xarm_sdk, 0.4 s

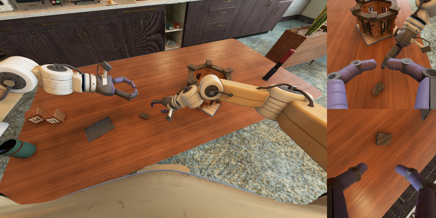R 438 31 106, 31 59 -75, 12 76 64, 48, tips 0 -33 146, 0 32 146. L 422 113 268, 36 -79 -50, -91 -41 0, 15, tips 0 16 130, 0 -15 130. Base. Head 0 55. Camera 94 1 594, 57 0 -82, 0 -100 0
right.set_servo_cartesian([437.5, 31.2, 105.8, 139.5, 9.5, 163.3])
right.set_gripper_position(324)
right.move_thumb(0.0, -32.6, 145.6)
right.move_index(0.0, 32.1, 146.2)
left.set_servo_cartesian([421.8, 113.1, 268.4, 179.8, -60.0, -65.5])
left.set_gripper_position(99)
left.move_thumb(0.0, 16.0, 130.0)
left.move_index(0.0, -15.3, 130.4)
base.move(0.0, 0.0, 0.0)
head.move(0.0, 55.1)

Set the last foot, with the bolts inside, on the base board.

right.set_servo_cartesian([437.4, 50.7, 96.9, 138.5, -11.3, 140.9])
right.set_gripper_position(327)
right.move_thumb(0.0, -32.7, 145.6)
right.move_index(0.0, 32.6, 146.2)
left.set_servo_cartesian([421.9, 113.0, 268.4, 179.8, -60.0, -65.5])
left.move_index(0.0, -15.4, 130.3)
head.move(0.1, 55.1)
